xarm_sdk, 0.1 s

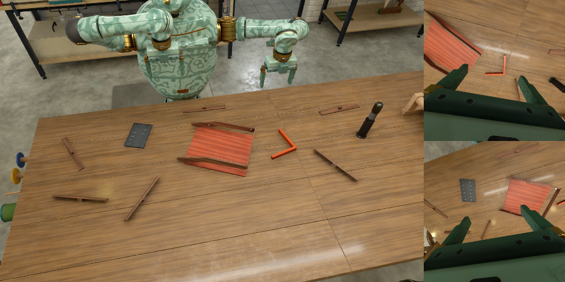R 407 -73 366, 0 0 -100, 3 100 0, 110. L 462 363 301, 0 0 -100, 0 100 0, 110. Base. Camera 1353 -75 1068, -63 12 -77, 19 98 0
right.set_servo_cartesian([406.9, -72.6, 366.3, 179.9, 0.1, 178.0])
right.set_gripper_position(850)
left.set_servo_cartesian([462.2, 362.6, 300.7, -179.8, -0.1, -179.9])
left.set_gripper_position(850)
base.move(0.0, 0.0, 0.0)

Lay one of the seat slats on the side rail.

right.set_servo_cartesian([412.2, -80.6, 359.8, 178.9, -0.3, 170.0])
left.set_servo_cartesian([461.4, 361.9, 301.4, -179.8, -0.1, -179.9])
